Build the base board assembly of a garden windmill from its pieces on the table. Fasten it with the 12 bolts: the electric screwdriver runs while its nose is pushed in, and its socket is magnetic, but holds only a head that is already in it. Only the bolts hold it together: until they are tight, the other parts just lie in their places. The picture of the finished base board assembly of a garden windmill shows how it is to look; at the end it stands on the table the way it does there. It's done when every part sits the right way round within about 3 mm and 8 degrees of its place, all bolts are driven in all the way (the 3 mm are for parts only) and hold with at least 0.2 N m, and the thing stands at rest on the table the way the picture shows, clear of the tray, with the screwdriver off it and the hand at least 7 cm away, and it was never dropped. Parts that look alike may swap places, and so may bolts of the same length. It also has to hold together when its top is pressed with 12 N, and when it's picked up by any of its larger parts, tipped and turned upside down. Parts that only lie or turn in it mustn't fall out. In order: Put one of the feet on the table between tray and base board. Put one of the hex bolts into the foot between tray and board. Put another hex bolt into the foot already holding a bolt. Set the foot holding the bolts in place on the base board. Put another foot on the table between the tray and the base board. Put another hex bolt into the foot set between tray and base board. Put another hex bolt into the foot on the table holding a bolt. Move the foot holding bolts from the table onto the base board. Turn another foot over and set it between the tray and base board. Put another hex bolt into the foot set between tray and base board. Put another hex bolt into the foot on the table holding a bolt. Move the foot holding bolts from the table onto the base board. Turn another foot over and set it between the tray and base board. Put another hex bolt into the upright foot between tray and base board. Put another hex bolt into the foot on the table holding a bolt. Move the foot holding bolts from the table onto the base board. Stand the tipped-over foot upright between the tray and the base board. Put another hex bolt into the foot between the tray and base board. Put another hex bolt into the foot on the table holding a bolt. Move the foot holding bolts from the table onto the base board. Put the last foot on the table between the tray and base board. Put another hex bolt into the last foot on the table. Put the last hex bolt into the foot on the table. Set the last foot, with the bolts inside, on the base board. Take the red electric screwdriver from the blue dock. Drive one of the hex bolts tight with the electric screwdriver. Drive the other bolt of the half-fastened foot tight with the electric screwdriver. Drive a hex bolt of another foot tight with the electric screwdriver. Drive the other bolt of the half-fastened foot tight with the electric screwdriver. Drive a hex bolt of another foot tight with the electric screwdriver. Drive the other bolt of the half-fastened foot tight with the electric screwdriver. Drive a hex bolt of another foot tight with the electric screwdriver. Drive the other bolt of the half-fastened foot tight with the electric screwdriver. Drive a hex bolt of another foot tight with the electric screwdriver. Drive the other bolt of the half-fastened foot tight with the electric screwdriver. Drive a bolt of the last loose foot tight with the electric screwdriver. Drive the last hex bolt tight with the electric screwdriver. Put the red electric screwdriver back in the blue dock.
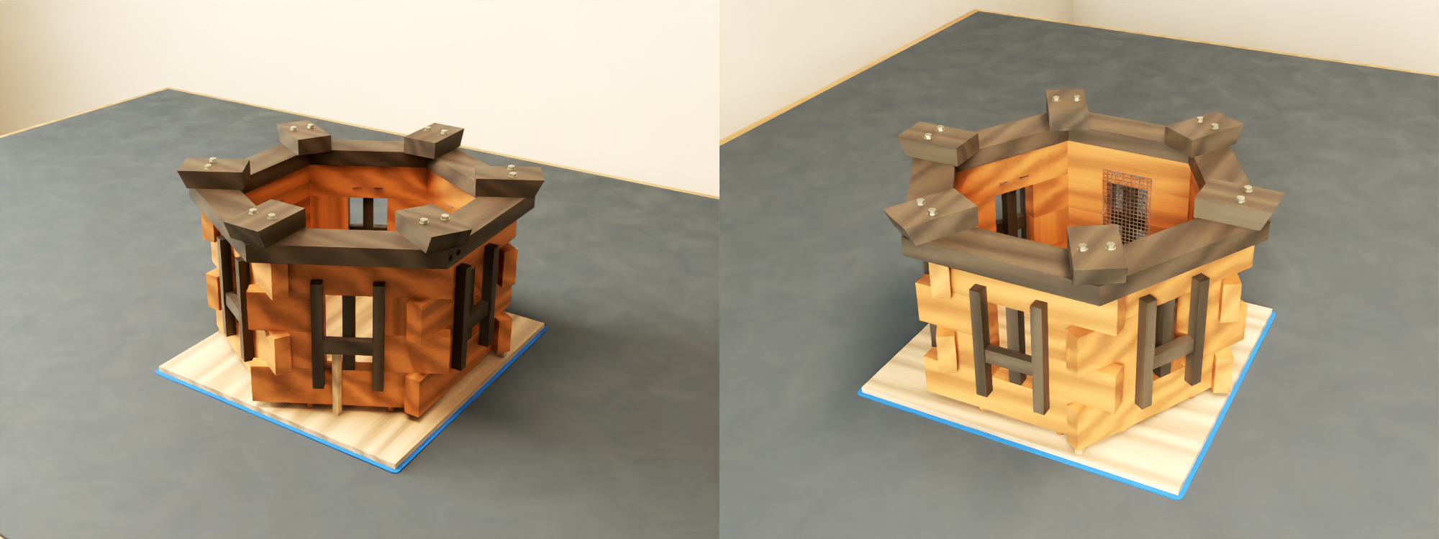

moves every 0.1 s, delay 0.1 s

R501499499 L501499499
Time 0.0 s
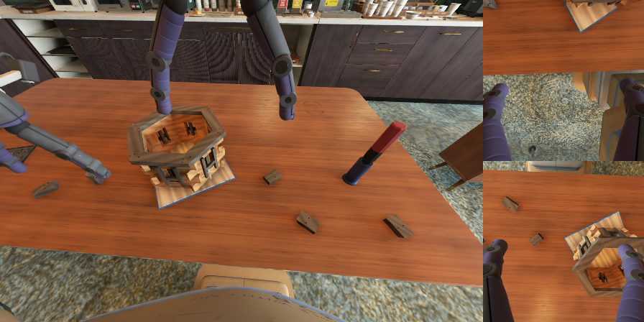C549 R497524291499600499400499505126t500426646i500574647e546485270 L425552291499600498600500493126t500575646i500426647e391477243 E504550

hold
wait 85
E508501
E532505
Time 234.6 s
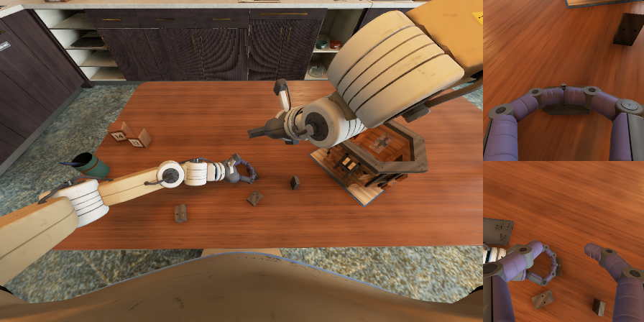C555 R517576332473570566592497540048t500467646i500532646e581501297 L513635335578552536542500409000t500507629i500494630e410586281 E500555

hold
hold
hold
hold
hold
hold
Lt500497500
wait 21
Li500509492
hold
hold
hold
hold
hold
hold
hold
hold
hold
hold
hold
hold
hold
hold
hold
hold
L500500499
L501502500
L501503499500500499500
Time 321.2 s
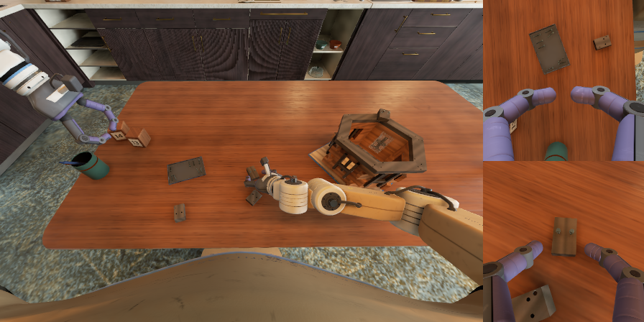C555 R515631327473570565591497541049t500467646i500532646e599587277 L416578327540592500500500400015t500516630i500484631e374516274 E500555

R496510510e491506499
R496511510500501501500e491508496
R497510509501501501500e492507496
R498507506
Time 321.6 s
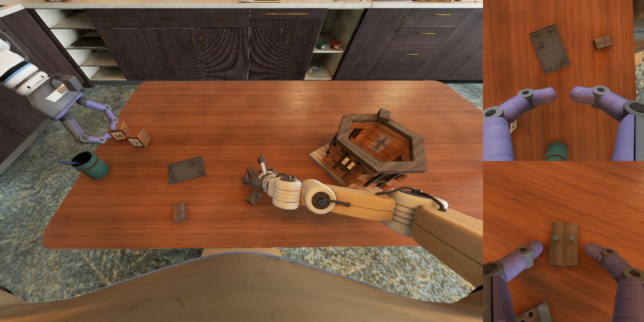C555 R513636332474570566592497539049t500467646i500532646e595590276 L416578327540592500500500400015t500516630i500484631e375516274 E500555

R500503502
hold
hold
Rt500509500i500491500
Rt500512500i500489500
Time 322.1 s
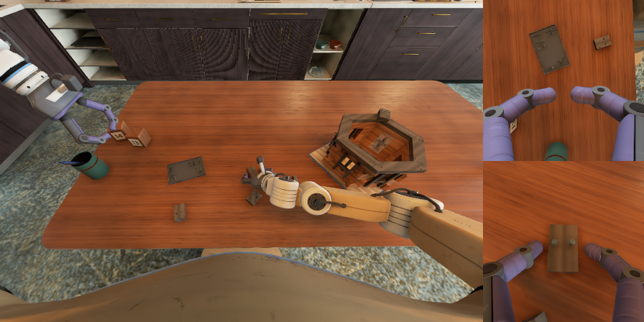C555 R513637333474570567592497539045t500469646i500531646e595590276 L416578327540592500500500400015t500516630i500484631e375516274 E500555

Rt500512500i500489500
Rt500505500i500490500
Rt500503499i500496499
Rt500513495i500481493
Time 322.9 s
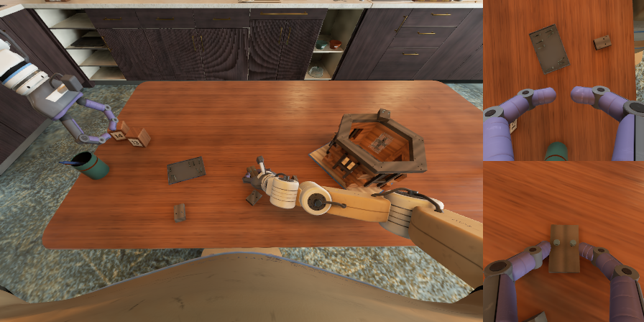C555 R513637333474570567592497539027t500479646i500523646e595590276 L416578327540592500500500400015t500516630i500484631e375516274 E500555

hold
hold
hold
hold
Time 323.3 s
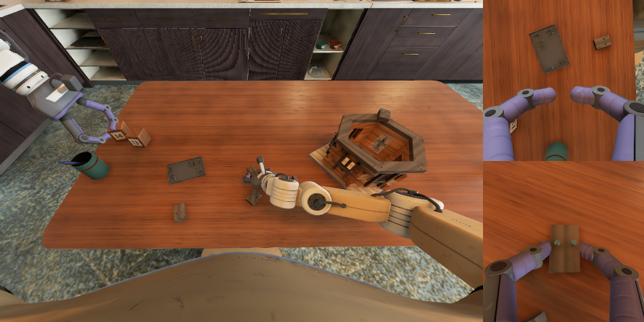C555 R513637333474570567592497539027t500479646i500523646e595590276 L416578327540592500500500400015t500516630i500484631e375516274 E500555

hold
hold
hold
hold
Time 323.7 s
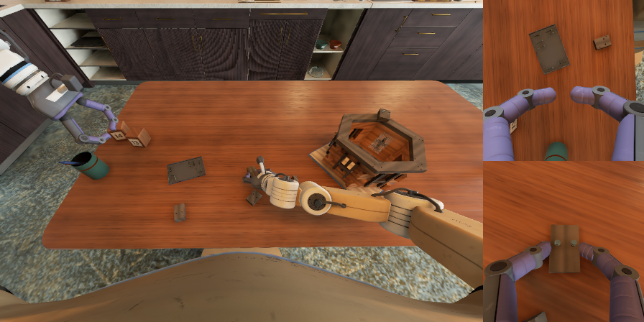C555 R513637333474570567592497539027t500479646i500523646e595590276 L416578327540592500500500400015t500516630i500484631e375516274 E500555

hold
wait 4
Ri500462480
hold
hold
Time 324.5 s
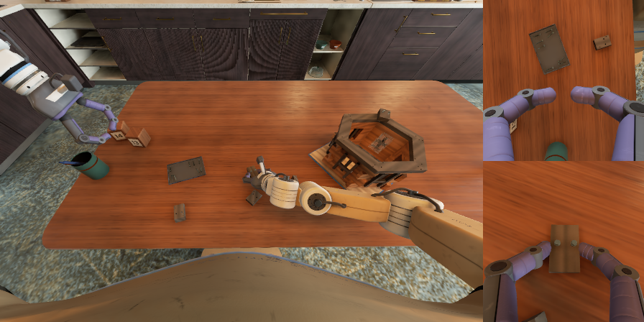C555 R513637333474570567592497539027t500479646i500523646e595590276 L416578327540592500500500400015t500516630i500484631e375516274 E500555

hold
hold
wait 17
R500498499
R500493499e498505494
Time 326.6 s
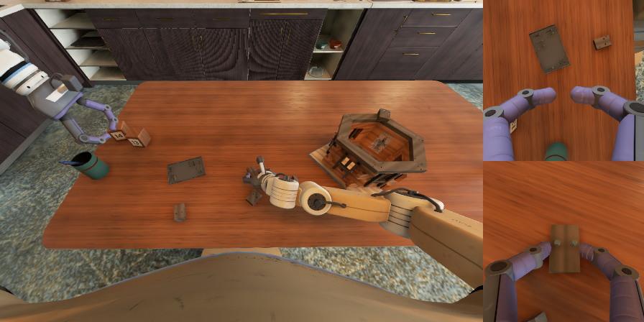C555 R513637333474570567592497539027t500479646i500523646e595590276 L416578327540592500500500400015t500516630i500484631e375516274 E500555

R501486499
R502476501e495514483
R503470505501499500500
R504468512503497500500
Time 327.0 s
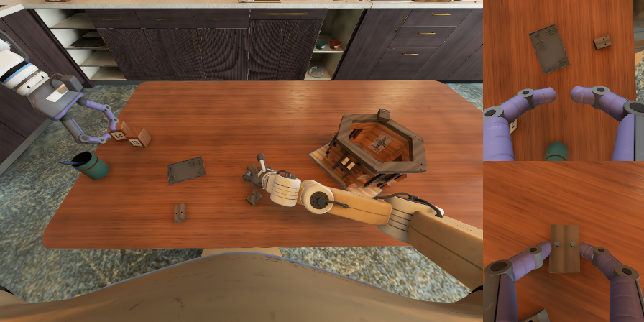C555 R513630333474570566592498539027t500479646i500523646e593595270 L416578327540592500500500400015t500516630i500484631e374516274 E500555

R506469519505495501500
R506471522506494501500
R506474522506494501500
R506472523507494501500e494499506
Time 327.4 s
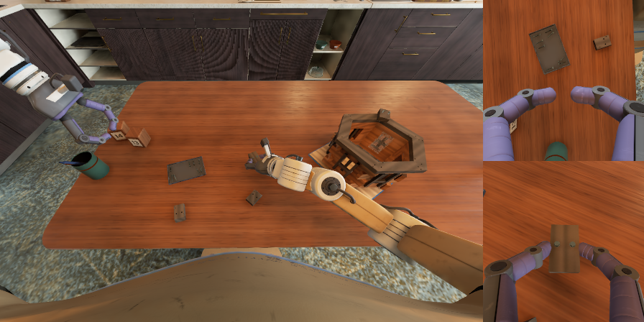C555 R515618341468565569589496546027t500479646i500523646e590598267 L416578327540592500500500400015t500516630i500484631e375516274 E500555

R507472523507494502500
R508471522506494501500
R509471520505494501500e498491515
R510471519505493499500
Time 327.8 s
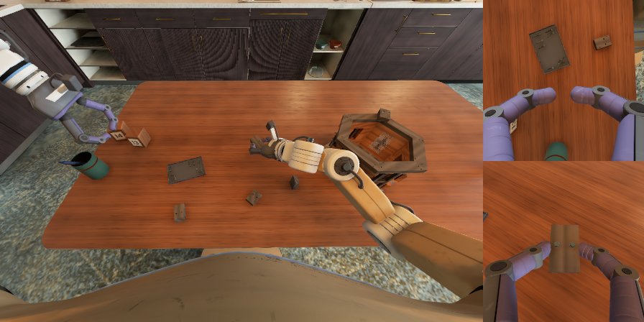C555 R517607350461559571585493553027t500479646i500523646e588595271 L416578327540592500500500400015t500516630i500484631e374516274 E500555

R512472518504493498500
R513471517504493498500
R515470517504493498500
R517471516504493497500
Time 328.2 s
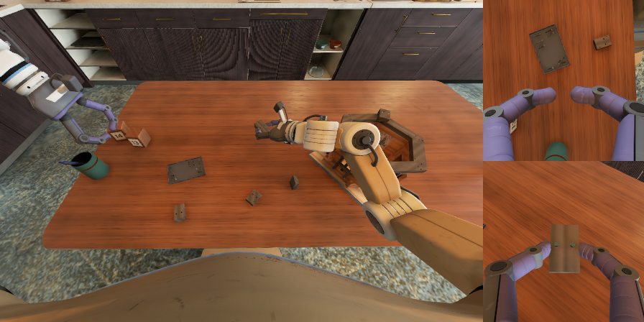C555 R522596358455555570579487560027t500479646i500523646e590589279 L416578327540592500500500400015t500516630i500484631e374516274 E500555

R519472515504493497500e515476520
R522473514503493497500
R525474513501494497500e519471517
R527476511500495496500i500465482
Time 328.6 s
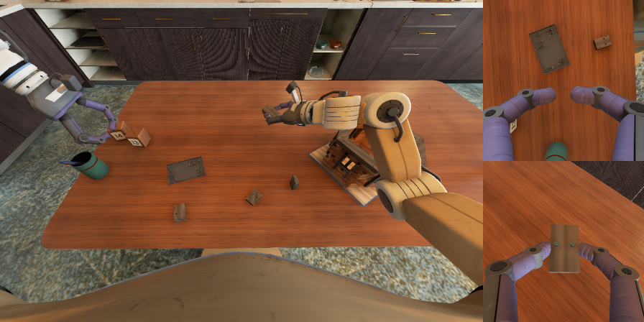C555 R531583365450554568571480567021t500482645i500519645e597578287 L416577327540592500500500400015t500516630i500484631e374516274 E500555

R528478509500496496500e524468510
R529480507500496497500e528466506
R532481507500497497500e529466503
R533485505499498497500e524472500
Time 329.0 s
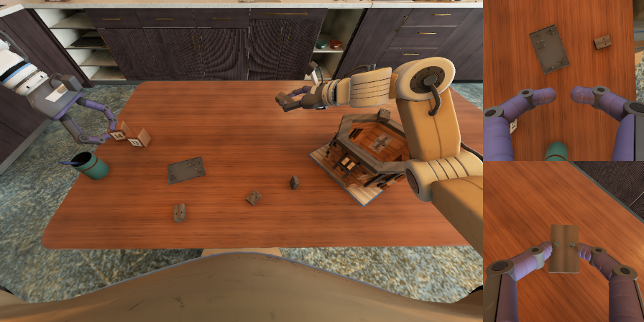C555 R541576368450556566567477571021t500482645i500519645e607565289 L416578327540592500500500400015t500516630i500484631e374516274 E500555

R533488503498499497500e521475498
R535490501498500497500e520477495
R535492499498500498500e520478493
R535494498497501498500
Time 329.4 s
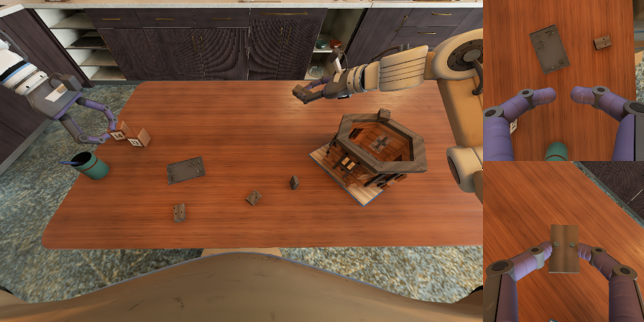C555 R555572370452560564565476572021t500482645i500519645e617556287 L416578327540592500500500400015t500516630i500484631e374516274 E500555

R536495498497502498500e517481491
R537496498497502499500
R536498497497503499500
R537501496497503499500
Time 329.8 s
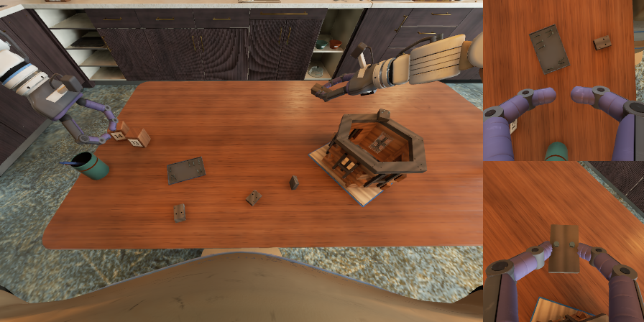C555 R570571369454563562566478571021t500482645i500519645e623550283 L416578327540592500500500400015t500516630i500484631e374516274 E500555

R536503495497504499500
R535504494497504500500e512493489
R533505493497504500500e513490487
R533507492496506501500
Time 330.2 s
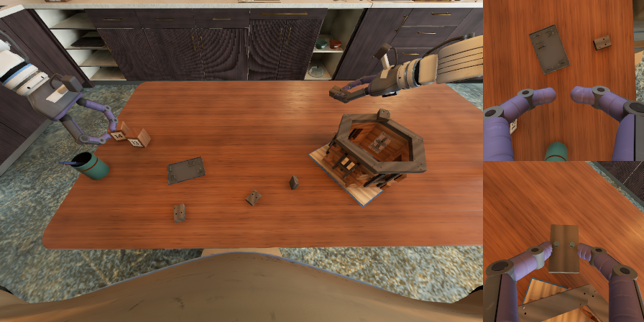C555 R584573368458566562570480569021t500482645i500519645e629547277 L416578327540592500500500400015t500516630i500484631e374516274 E500555

R532509491496507503500
R531513489496507504500
R531514488496508504500
R530515488495508504500
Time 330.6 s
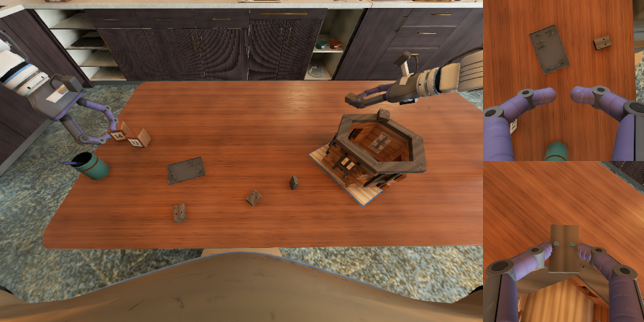C555 R599579364461568562578488561021t500482645i500519645e633548270 L416578327540592500500500400015t500516630i500484631e374516274 E500555

R529515488496508504500
R528518489496507504500
R524520490496506504500
R515518494498504502500
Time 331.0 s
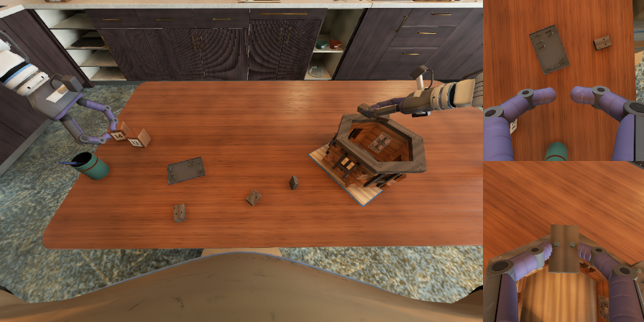C555 R610585360463570562584496555021t500482645i500519645e636549265 L416578327540592500500500400015t500516630i500484631e374516274 E500555

R507514496
R502507498
R500501498
hold
